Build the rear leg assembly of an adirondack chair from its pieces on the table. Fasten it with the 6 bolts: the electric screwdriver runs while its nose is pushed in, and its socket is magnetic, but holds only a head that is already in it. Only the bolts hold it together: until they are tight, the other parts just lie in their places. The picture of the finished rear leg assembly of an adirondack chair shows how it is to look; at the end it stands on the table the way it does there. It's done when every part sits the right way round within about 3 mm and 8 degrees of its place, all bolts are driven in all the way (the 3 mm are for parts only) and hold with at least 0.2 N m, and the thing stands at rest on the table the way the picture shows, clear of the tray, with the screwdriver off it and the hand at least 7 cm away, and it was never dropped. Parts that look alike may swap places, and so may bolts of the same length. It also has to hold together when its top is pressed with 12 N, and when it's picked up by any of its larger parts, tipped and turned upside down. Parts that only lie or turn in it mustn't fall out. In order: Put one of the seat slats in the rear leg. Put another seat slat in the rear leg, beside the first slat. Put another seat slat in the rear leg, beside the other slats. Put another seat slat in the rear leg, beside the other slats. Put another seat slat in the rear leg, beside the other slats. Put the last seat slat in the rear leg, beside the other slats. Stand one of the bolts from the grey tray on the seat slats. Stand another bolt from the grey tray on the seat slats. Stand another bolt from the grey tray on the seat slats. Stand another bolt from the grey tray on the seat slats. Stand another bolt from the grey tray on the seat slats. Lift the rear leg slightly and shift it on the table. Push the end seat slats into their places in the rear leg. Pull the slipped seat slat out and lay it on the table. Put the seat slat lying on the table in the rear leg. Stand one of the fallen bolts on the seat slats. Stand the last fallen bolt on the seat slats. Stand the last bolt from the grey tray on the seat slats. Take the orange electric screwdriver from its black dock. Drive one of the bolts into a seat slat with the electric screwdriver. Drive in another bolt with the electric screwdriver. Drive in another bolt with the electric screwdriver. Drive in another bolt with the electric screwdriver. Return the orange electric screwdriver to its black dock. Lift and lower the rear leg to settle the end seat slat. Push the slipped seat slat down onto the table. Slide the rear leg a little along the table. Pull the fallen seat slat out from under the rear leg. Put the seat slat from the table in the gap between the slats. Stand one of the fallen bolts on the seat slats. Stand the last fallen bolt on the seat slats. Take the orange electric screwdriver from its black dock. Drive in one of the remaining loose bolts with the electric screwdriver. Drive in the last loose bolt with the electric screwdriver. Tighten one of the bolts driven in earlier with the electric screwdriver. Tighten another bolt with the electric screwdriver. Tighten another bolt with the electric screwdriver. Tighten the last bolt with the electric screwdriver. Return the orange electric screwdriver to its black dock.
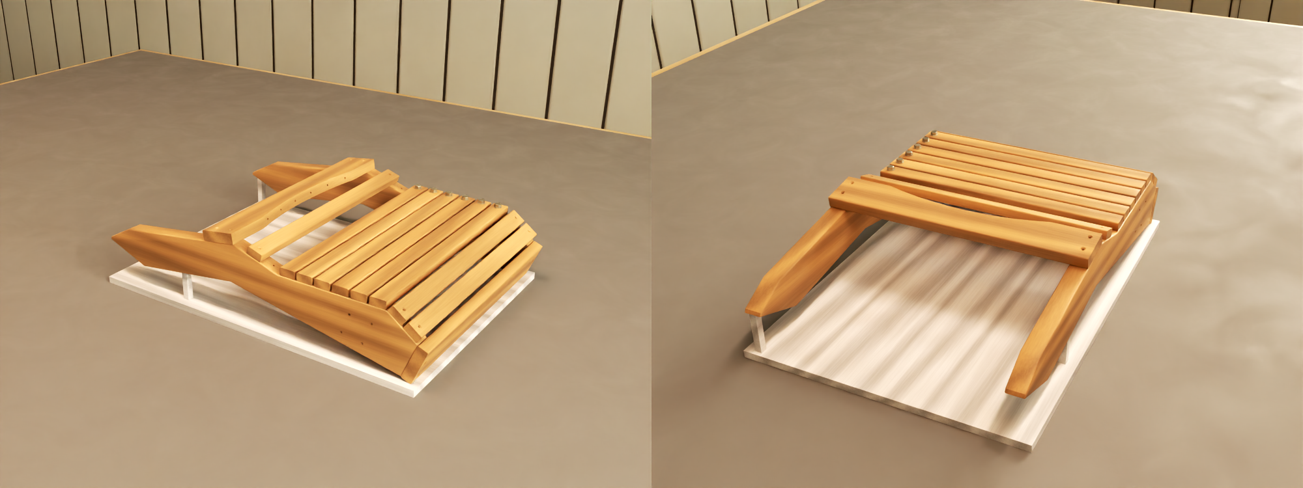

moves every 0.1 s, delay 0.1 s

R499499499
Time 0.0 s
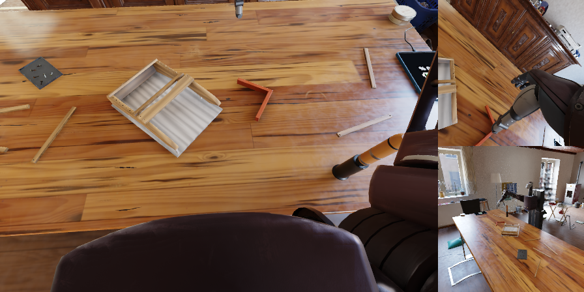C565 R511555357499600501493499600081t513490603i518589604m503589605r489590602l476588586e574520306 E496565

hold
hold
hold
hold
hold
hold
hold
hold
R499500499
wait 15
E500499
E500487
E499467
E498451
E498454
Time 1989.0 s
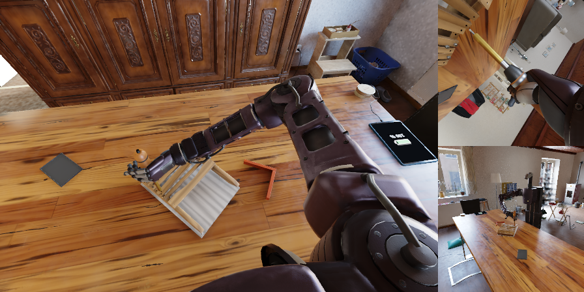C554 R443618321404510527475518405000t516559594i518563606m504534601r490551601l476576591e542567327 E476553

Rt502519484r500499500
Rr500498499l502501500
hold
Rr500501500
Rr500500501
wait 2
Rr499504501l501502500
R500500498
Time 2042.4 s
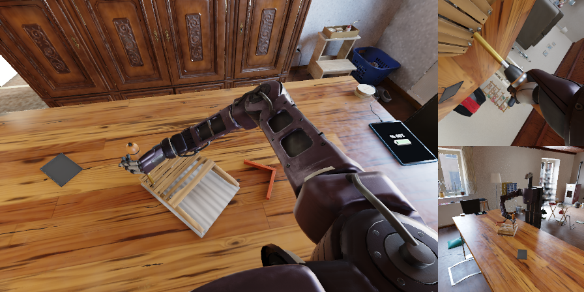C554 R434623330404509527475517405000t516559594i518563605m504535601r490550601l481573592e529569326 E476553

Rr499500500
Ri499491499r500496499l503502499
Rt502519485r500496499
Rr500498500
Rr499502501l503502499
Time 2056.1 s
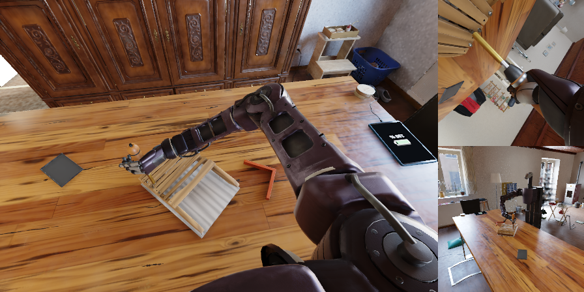C554 R434624330404509527475517405000t516559595i518563606m504534601r490550601l479574592e530571326 E476553

Rr500499500l503501499
Rt502519485
Rr499499500
Rr499502500
Rr499503501
Rl503503499
Rr500499500
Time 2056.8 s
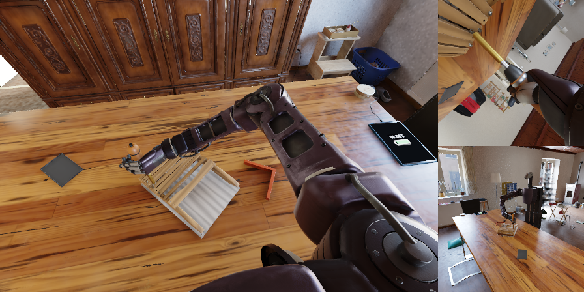C554 R434624330404509527475517405000t516559595i518563606m504535602r490551601l480573592e530571326 E476553

Rr500499500
Rr500498499
Rr499500500l503500500
Rl504500500
Ri499491499r500499500
Rr500501500l504502499
Rl504501499
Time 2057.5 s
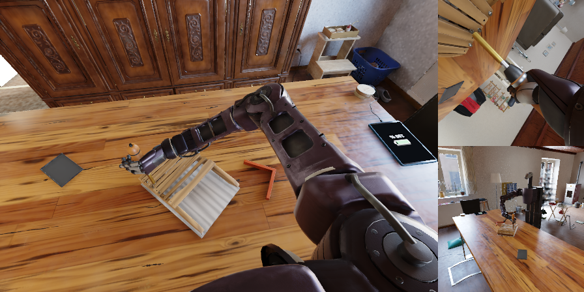C554 R434624330404509527475517405000t515559595i517563606m504535602r490552601l480576591e530571326 E476553

hold
Rr500498499l504503499
Rr500496499l504500500
hold
Rr500499500l504501499
Rr499502501l504501499
Rr499504501
Rt504520482i500490498m500495496r500502501l497497501
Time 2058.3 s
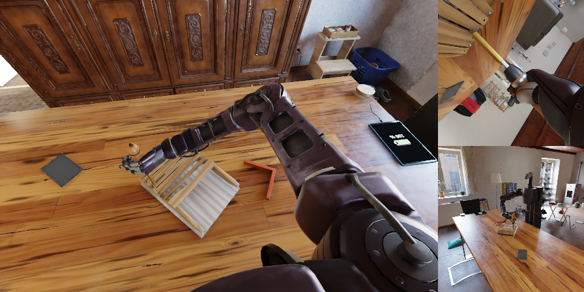C554 R434624330404509527475517405000t515559595i517563606m504535602r490550601l480576591e530571326 E476553

hold
Rm500495497r500498499l497497501
Rt502518486m500498500r500499499l505500499
Rt502517486l507501499
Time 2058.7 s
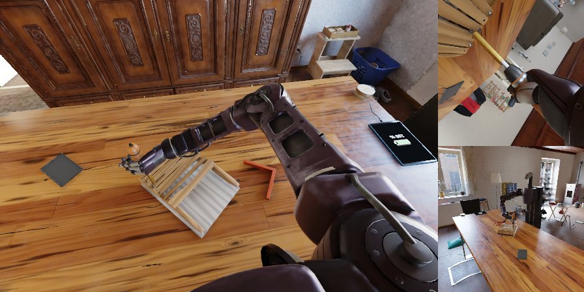C554 R434624330404509527475517405000t516560594i518563605m504534600r490552602l477573592e530571326 E476553

Rr500499500
Rt504520483i500490499m500495497r500498500l497498501
Rm500494496l496498501
Rt502518485m500496498r499502501l502501500
